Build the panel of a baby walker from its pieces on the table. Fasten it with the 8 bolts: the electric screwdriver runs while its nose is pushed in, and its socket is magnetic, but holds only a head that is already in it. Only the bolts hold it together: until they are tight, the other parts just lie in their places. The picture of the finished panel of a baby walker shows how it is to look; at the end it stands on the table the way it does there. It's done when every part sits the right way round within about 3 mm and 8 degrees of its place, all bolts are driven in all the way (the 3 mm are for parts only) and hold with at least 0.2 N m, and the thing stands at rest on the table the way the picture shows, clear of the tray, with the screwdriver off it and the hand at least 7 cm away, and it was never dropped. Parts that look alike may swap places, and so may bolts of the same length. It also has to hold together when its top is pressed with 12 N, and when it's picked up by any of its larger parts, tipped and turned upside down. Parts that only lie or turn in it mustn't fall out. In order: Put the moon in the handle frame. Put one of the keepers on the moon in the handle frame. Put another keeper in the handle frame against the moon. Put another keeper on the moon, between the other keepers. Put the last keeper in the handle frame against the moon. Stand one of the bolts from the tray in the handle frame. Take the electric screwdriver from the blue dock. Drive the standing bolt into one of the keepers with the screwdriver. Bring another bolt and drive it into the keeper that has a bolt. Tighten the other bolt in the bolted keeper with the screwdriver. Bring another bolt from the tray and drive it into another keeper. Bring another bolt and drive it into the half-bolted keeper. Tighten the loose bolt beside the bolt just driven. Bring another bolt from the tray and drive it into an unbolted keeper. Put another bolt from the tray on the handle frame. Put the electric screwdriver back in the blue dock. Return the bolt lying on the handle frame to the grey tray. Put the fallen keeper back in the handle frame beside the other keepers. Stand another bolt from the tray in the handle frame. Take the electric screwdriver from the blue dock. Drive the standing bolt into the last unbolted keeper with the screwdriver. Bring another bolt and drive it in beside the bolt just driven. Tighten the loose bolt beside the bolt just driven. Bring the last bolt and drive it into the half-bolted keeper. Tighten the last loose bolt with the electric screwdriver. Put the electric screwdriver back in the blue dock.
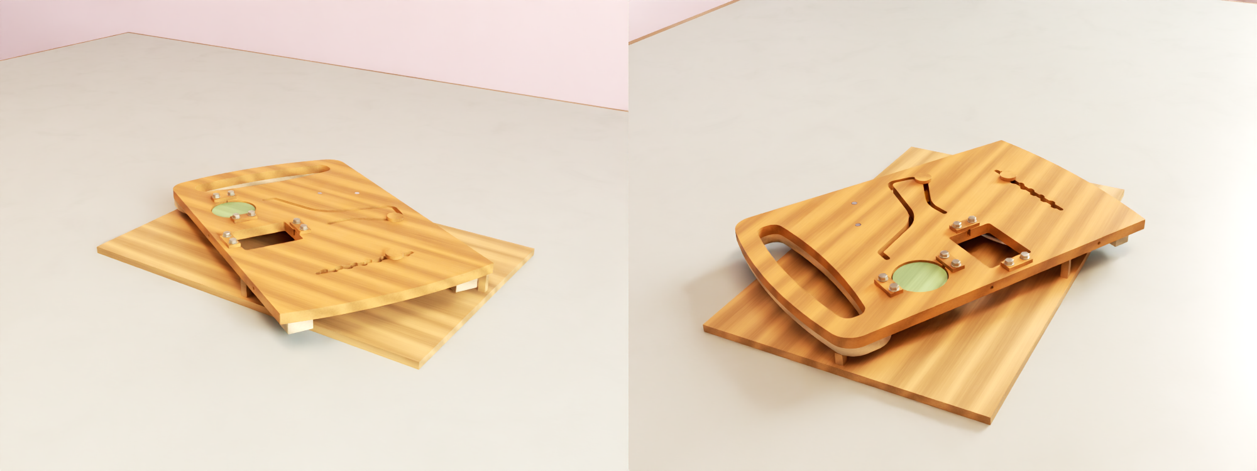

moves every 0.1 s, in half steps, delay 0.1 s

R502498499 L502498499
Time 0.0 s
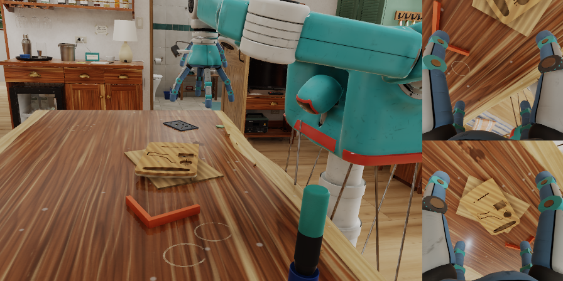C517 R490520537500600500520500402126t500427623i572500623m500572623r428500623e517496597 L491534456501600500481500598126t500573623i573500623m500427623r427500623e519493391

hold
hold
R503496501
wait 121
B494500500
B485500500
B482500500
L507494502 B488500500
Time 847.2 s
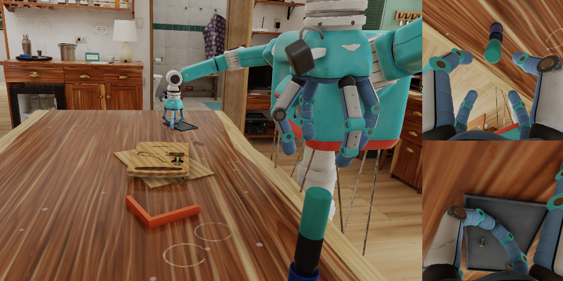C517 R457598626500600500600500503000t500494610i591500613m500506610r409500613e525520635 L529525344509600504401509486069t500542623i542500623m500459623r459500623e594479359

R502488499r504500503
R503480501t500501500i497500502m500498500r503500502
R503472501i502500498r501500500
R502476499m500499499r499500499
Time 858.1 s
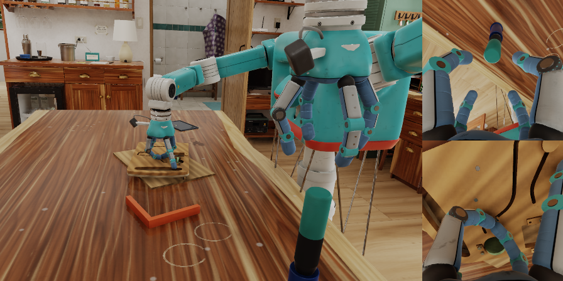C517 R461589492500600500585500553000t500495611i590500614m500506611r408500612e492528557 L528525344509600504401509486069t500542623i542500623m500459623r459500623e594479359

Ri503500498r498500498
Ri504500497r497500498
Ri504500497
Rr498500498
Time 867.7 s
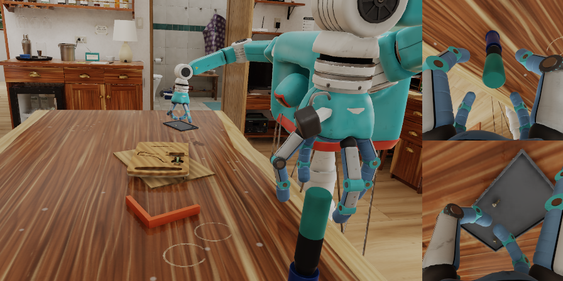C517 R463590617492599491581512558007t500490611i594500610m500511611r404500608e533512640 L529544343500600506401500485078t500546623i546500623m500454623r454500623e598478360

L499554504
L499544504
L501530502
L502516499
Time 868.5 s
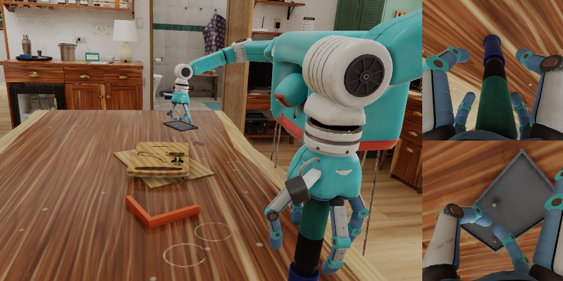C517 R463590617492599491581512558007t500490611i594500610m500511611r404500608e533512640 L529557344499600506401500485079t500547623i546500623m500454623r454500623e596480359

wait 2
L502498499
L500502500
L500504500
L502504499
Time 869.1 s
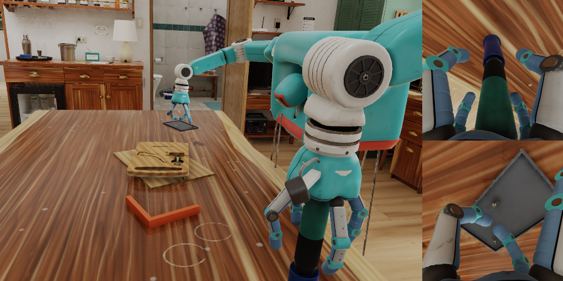C517 R463590617492599491581512558007t500490611i594500610m500511611r404500608e533512640 L529557344499600506401500485079t500547623i546500623m500454623r454500623e595480359

L503502501
L503502501
L501504502
L500504500
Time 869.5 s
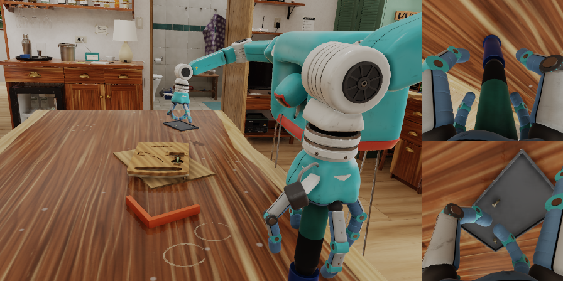C517 R463590617492599491581512558007t500490611i594500610m500511611r404500608e533512640 L529559344499600506401500485079t500547623i546500623m500454623r454500623e595480359

L500504500
L502498499
hold
L500498500
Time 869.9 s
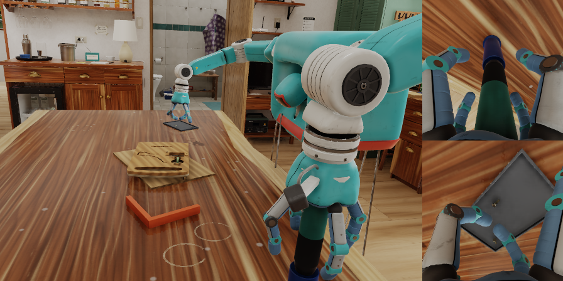C517 R463590617492599491581512558007t500490611i594500610m500511611r404500608e533512640 L529559344499600506401500485079t500547623i546500623m500454623r454500623e595480358

hold
hold
hold
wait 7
Lt500495500i495500500m500505500r505500500
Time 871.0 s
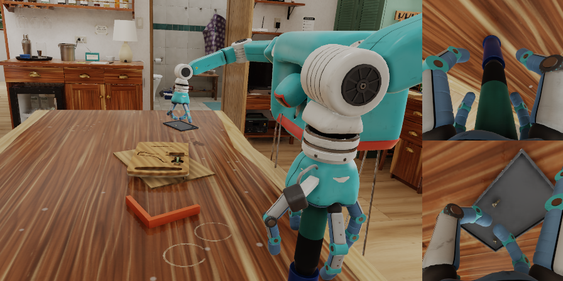C517 R463590617492599491581512558007t500490611i594500610m500511611r404500608e533512640 L529559344499600506401500485079t500547623i546500623m500454623r454500623e595480358

hold
Lt500495500i495500500r505500500
Lt500495500i495500500m500505500r505500500
Lt500495500i495500500m500505500r505500500
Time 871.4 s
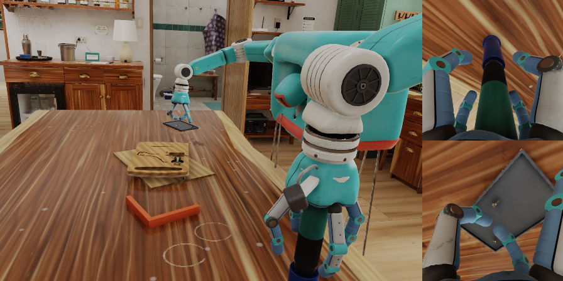C517 R463590617492599491581512558007t500490611i594500610m500511611r404500608e533512640 L529559344499600506401500485070t500541623i541500623m500458623r458500623e595480358

Lt500495500i495500500m500505500r505500500
Lt500495500i495500500m500505500r505500500
Lt500495500i495500500m500506500r505500500
Lt500495500i494500500m500506500r505500500
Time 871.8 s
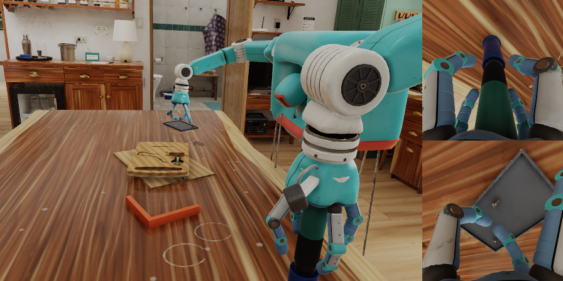C517 R463590617492599491581512558007t500490611i594500610m500511611r404500608e533512640 L529559344499600506401500485056t500534623i535500623m500465624r464500623e595480358

Lt500495500i494500500m500506500r505500500
Lt500495500i494500500m500506500r505500500
Lt500495500i494500500m500506500r505500500
Lt500495500i494500500m500506500r505500500
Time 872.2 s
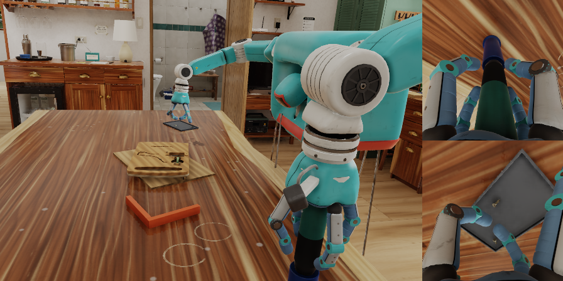C517 R463590617492599491581512558007t500490611i594500610m500511611r404500608e533512640 L529559344499600506401500485045t500529623i529500623m500471624r469500623e595480358

Lt500495500i494500500m500506500r505500500
Lt500495500i494500500m500506500r505500500
Lt500495500i494500500m500506500r506500500
Lt500495500i494500500m500506500r506500500
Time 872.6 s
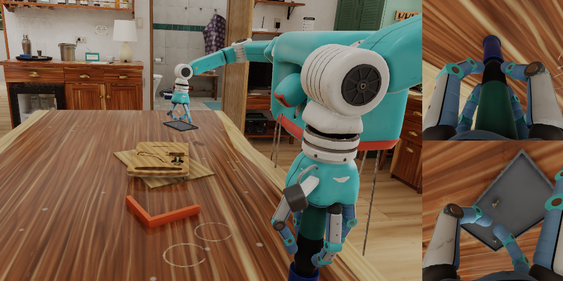C517 R463590617492599491581512558007t500490611i594500610m500511611r404500608e533512640 L529559344499600506401500485032t500523623i522500624m500477624r475500623e595480358

Lt500495500i494500499m500502499r501500499
Lt500500499i494500500m500501499r500500499
Lt500497498i496500498m500506497r506500498
Lt500485493i480500489m500523489r523500490
Lt500475486i468500477m500536477r536500478
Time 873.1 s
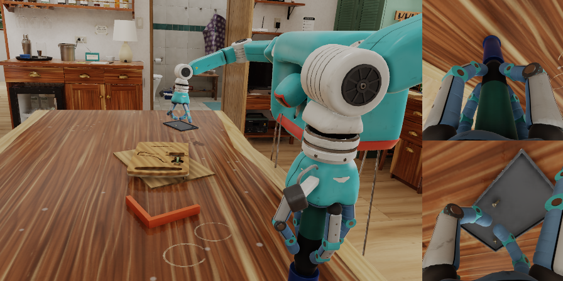C517 R463590617492599491581512558007t500490611i594500610m500511611r404500608e533512640 L529559344499600506401500485027t500520623i517500623m500480623r477500623e595480358

Lt500471481i463500469m500540469r541500470
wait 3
L500492500497500499500
L501476502496500499500
L501452504494500500500
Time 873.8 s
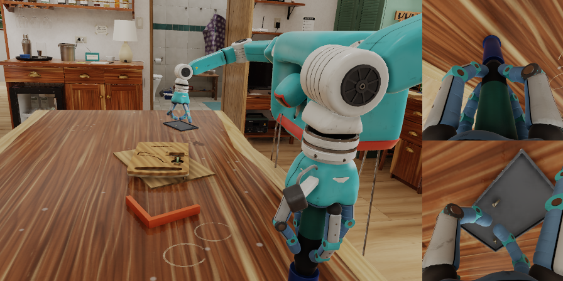C517 R463590617492599491581512558007t500490611i594500610m500511611r404500608e533512640 L529559344500600505401501485025t500519623i516500623m500481623r478500623e595480358

L502426506494500500500
L502412506494500500500
L501408504
L501410502
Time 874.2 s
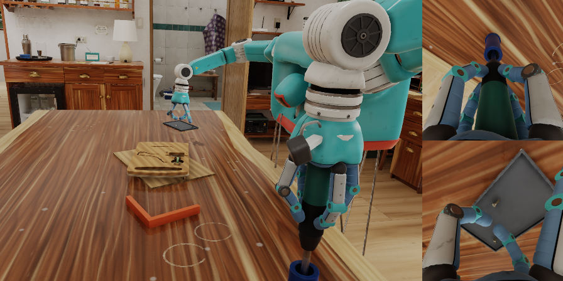C517 R463590617492599491581512558007t500490611i594500610m500511611r404500608e533512640 L529546345500600500401500485025t500519622i516500623m500481623r478500623e598478360

L500418500
L500434500
L500454500
L503470501m499539470
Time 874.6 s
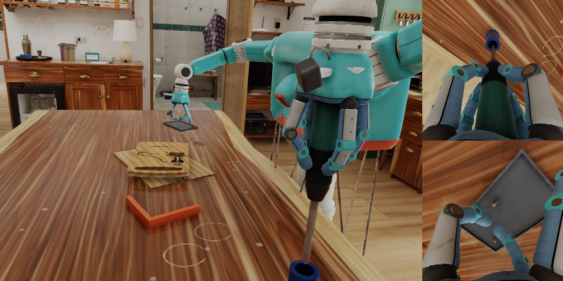C517 R463590617492599491581512558007t500490611i594500610m500511611r404500608e533512640 L529528345500600500401500485025t500519622i516500623m500481623r478500623e600476361

L503484501m499539470
Lm499539470
Lm499539470
Lm499539470
Lm499539470
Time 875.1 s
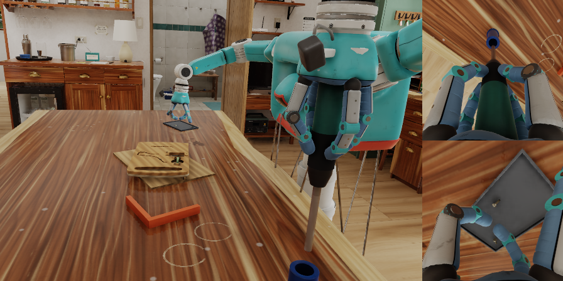C517 R463590617492599491581512558007t500490611i594500610m500511611r404500608e533512640 L529526345500600500401500485025t500519622i516500623m500481623r478500623e600476361

Lm499539470
Lm499539470
Lm499539470
Lm499539470
Lm499539470
Lm499539470
Lm499539470
Lm499539470
Lm499539470
Lm499539470
Lm499539470
Lm499539470
Lm499539470
Lm499539470
Lm499539470
Lm499539470
Lm499539470
Lm499539470
Lm499539470
Lm499539470
Lm499539470
Lm499539470
Lm499539470
Lm499539470
Lm499539470
Lm498539470
Lm498539470
Lm498539470
Lm498539471
Li463500469m498539471
Lm498539471
L499494503m498539470
L492496520m498539470
L482500542m498539470
L471504566m498539470
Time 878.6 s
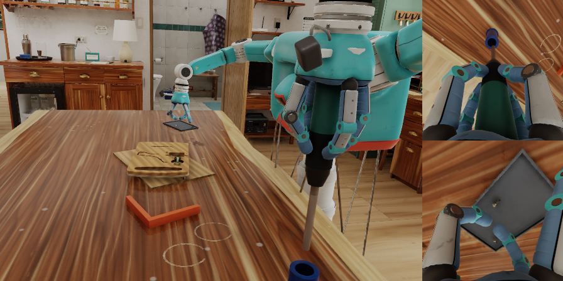C517 R463590617492599491581512558007t500490611i594500610m500511611r404500608e533512640 L528526347500600500401500485025t500519622i516500623m500481623r478500623e599476361

L463508586499500503500m498539470
L459508593m498539470
L456506597m498539471r539500471
L459504593m498539471
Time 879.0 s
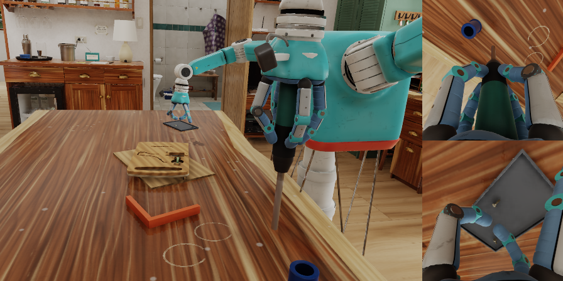C517 R463590617492599491581512558007t500490611i594500610m500511611r404500608e533512640 L519529367499600499401499485024t500519622i516500623m500481623r478500623e590479358

L463504592m498539471
L462504590m498539471
L463506592m498539470e419520497
L460506595m498539470
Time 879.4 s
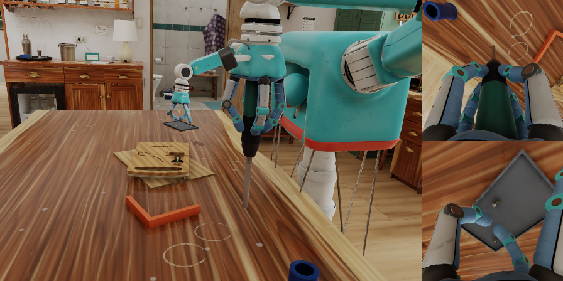C517 R463590617492599491581512558007t500490611i594500610m500511611r404500608e533512640 L511531384499600499401499485024t500519622i516500623m500481623r478500623e578484356

L457506594m498539471
L459508593m498539471
L459508593m498539471e403516530
L461508593m498539471
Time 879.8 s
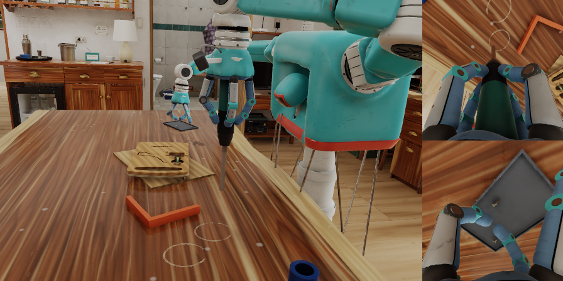C517 R463590617492599491581512558007t500490611i594500610m500511611r404500608e533512640 L502533405499600500401499485024t500519622i516500623m500481623r478500623e557489359

L461506593m498539471
L459504592m498539470
L457506592m498539470
L456506590m498538471
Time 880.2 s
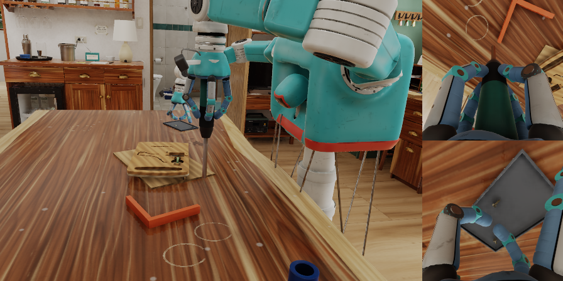C517 R463590617492599491581512558007t500490611i594500610m500511611r404500608e533512640 L493536425500600499401500485024t500519623i516500623m500481623r478500623e536492368

L458508590m498538471
L460506589m498538471
L460504589m498538471
L459504592m498538471
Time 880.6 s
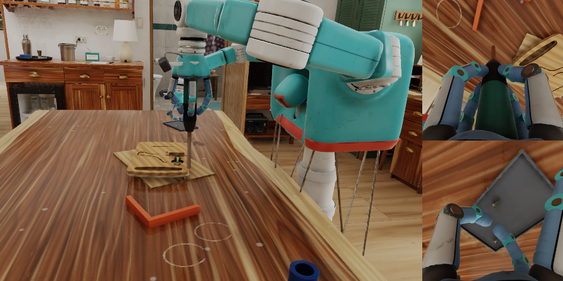C517 R463590617492599491581512558007t500490611i594500610m500511611r404500608e533512640 L483539445500600499401500485024t500519622i516500623m500481623r478500623e520494384

L461504591m498538471
L462506590m498538471
L462506590m498538471
L462506590m497538471
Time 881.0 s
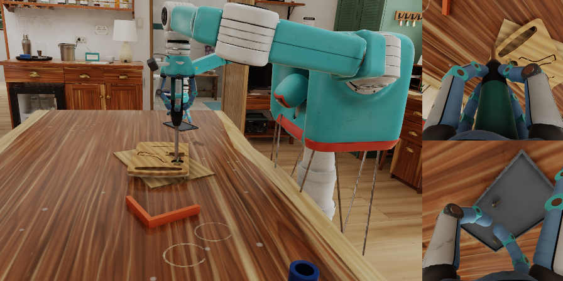C517 R463590617492599491581512558007t500490611i594500610m500511611r404500608e533512640 L474541466500600499401500485024t500519622i516500623m500481623r478500623e509496403

L464504588m497538471
L466504583t499472481m497538471
L471504571t499472481m497538471
L478502549t499472481m497538471
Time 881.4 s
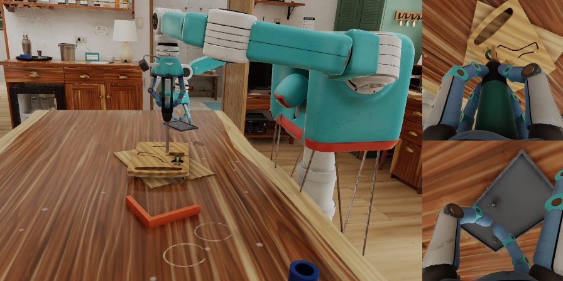C517 R463590617492599491581512558007t500490611i594500610m500511611r404500608e533512640 L465544485500600499401500485024t500519622i516500623m500481623r478500623e503496424

L489498529t499472481m497538471
R502496499 L496496512t499472481m497538471
Lt499472481m497538471
Lt499472481m497538471
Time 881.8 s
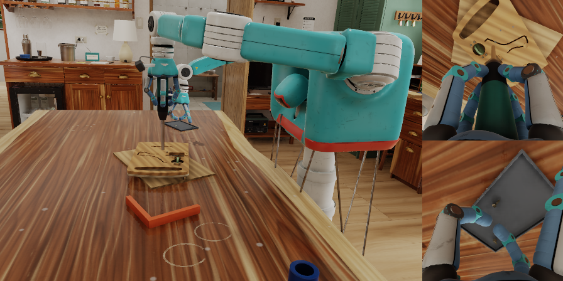C517 R463590617492599491581512558007t500490611i594500610m500511611r404500608e533512640 L462545492500600499401500485024t500519622i516500623m500481623r478500623e503497433

Lt499472481m497538471
Lt499472481m497538471
Lt499472481m497538471
Lt499472481m497538471
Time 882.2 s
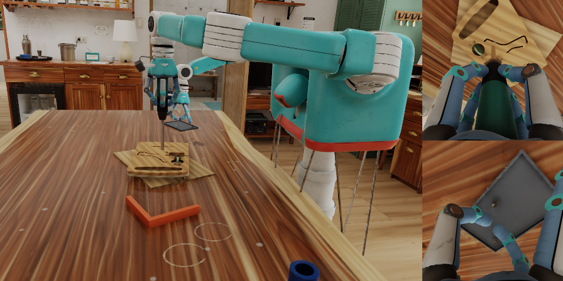C517 R463590617492599491581512558007t500490611i594500610m500511611r404500608e533512640 L462545492499600500401499485024t500519622i516500623m500481623r478500623e503497433

Lt499472481m497538471
L503494501t499472481m497538471
Lt499472481m497538471
Lt499472481m497538471
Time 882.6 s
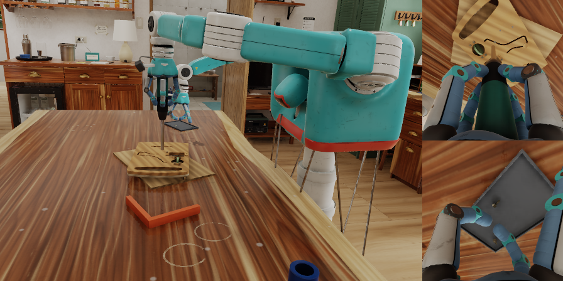C517 R463590617492599491581512558007t500490611i594500610m500511611r404500608e533512640 L462545492499600500401499485024t500519622i516500623m500481623r478500623e503497433

Lt499472481m497538471
Lt499472481m497538471
Lt499472481m497538471
Lt499472481m497538471
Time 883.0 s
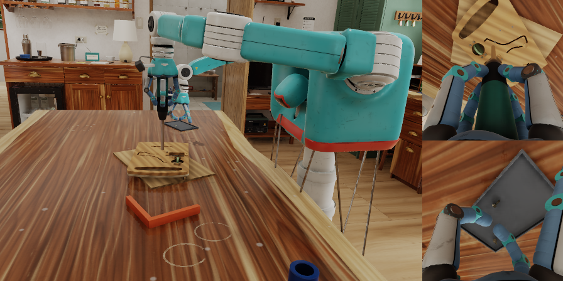C517 R463590617492599491581512558007t500490611i594500610m500511611r404500608e533512640 L462545492499600500401499485024t500519622i516500623m500481623r478500623e503497433

Lt499472481m497538471
Lt499472481m497538471
Lt499472481m497538471
Lt499472481m497538471r540500471
Lt499472481m497538471
L502496499t499472481m497538471
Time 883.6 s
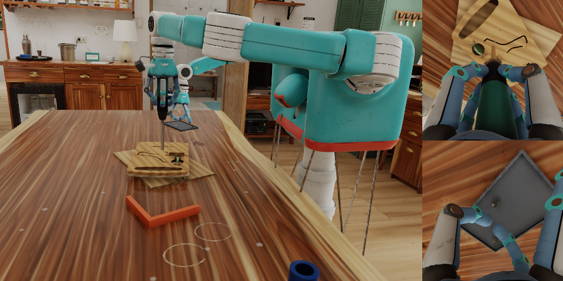C517 R463590617492599491581512558007t500490611i594500610m500511611r404500608e533512640 L462545492499600500401499485024t500519622i516500623m500481623r478500623e503497433

L500502500t499472481m497538471
L496510499t499472481m497538471
L493516498t499472481m497538471
L495516497t499472481m497538471
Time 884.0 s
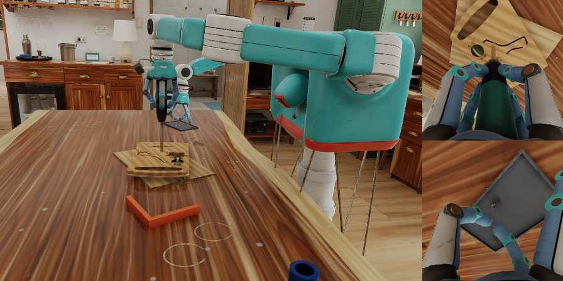C517 R463590617492599491581512558007t500490611i594500610m500511611r404500608e533512640 L461547492499600500401499485024t500519622i516500623m500481623r478500623e503498433

L497516499t499472481m497538471
L500512500t499472481m497538471
L500506500t499472481m497538471
L500502500t499472481m497538471
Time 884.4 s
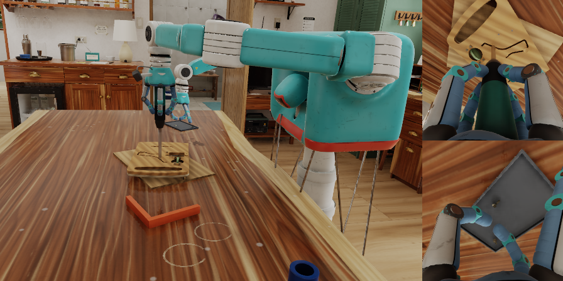C517 R463590617492599491581512558007t500490611i594500610m500511611r404500608e533512640 L460552492499600500401499485024t500519622i516500623m500481623r478500623e503501434

L502500499t499472481m497538471
L502500499t499472481m497538471
L502502499t499472481m497538471
L502504499t499472481m497538471
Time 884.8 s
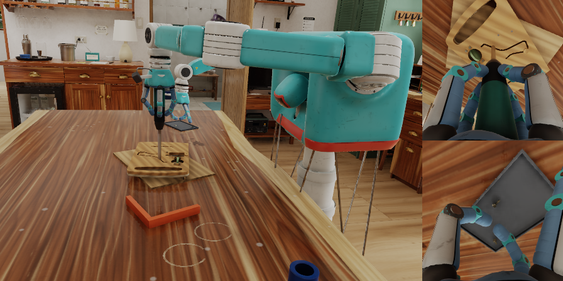C517 R463590617492599491581512558007t500490611i594500610m500511611r404500608e533512640 L460552492499600500401499485024t500519622i516500623m500481623r478500623e503501434

L503506501t499472481m497538471
L503506501t499472481m497538471
Lt499472481m497538471
L504506499t499472481m497538471
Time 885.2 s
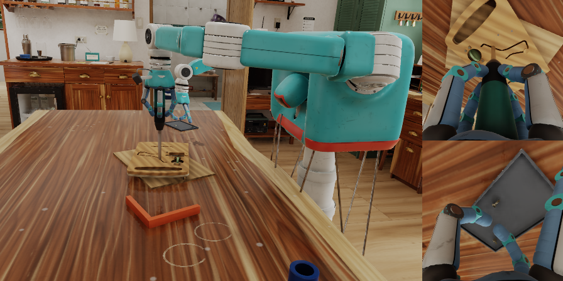C517 R463590617492599491581512558007t500490611i594500610m500511611r404500608e533512640 L460553492499600500401499485024t500519622i516500623m500481623r478500623e503501434

Lt499472481m497538470
Lt499472481m497538470r540500470
Lt499472481m497538471
Lt499472481m497538471
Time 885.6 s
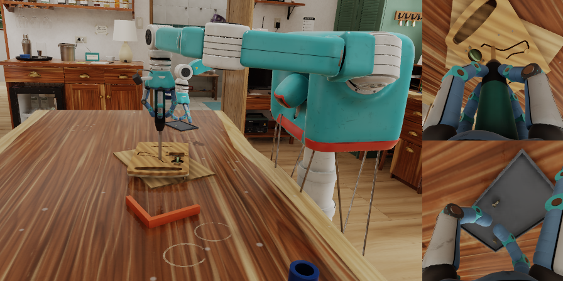C517 R463590617492599491581512558007t500490611i594500610m500511611r404500608e533512640 L460553492499600500401499485024t500519622i516500623m500481623r478500623e503502434

Lt499472481m497538471
Lt499472481m497538471
Lt499472481m497538471
Lt499472481m497538471
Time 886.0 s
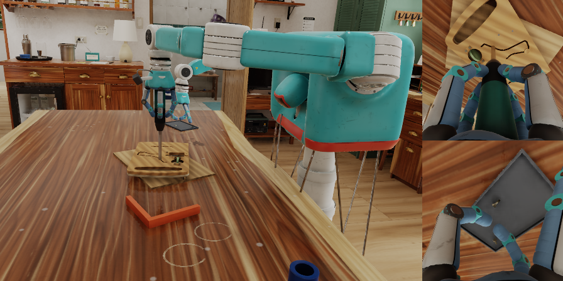C517 R463590617492599491581512558007t500490611i594500610m500511611r404500608e533512640 L460553492499600500401499485024t500519622i516500623m500481623r478500623e503502434

Lt499472481m497538471
L500498500t499472481m497538471
L499486498t499472481m497538471
L502474499t499472481m497538471
L513462506t499472481m497538471
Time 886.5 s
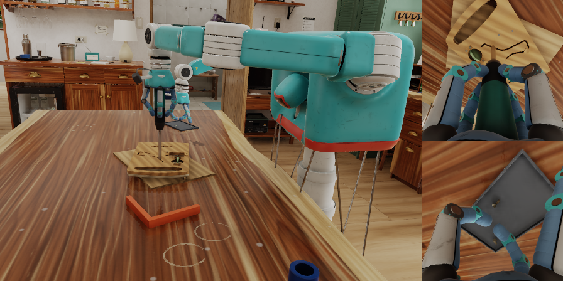C517 R463590617492599491581512558007t500490611i594500610m500511611r404500608e533512640 L460552492500600500401500485024t500519622i516500623m500481623r478500623e503501434

L527460517t499472481m497538471
L542474524t499472481m497538471
L552490531t499472481m497538471
L556494534t499472481m497538471
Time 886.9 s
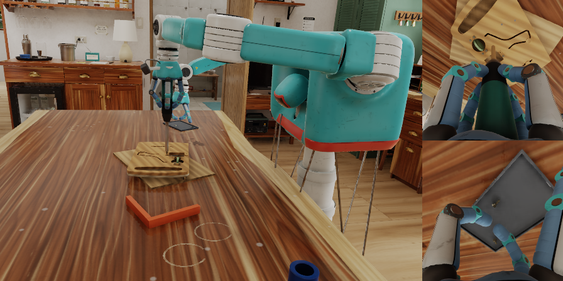C517 R463590617492599491581512558007t500490611i594500610m500511611r404500608e533512640 L466547496499600500401499485024t500519622i516500623m500481623r478500623e503498434

L554492535t499472481m497538471
L550492530t499472481m497538471
L539496523t499472481m497538471
L523502513t499472481m497538471
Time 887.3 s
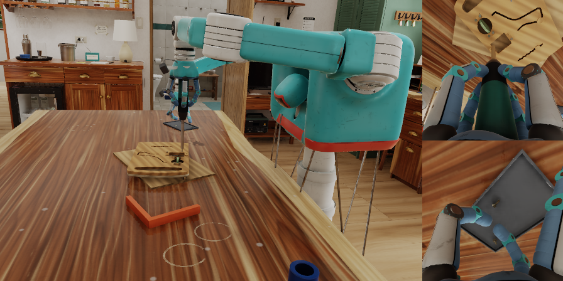C517 R463590617492599491581512558007t500490611i594500610m500511611r404500608e533512640 L478547503499600500401499485024t500519622i516500623m500481623r478500623e503497436

L510506505t499472481i464500470m497538471
L503506501t499472481m496538471
L502502499t499472481m496538471
L502498499t499472481m496538471
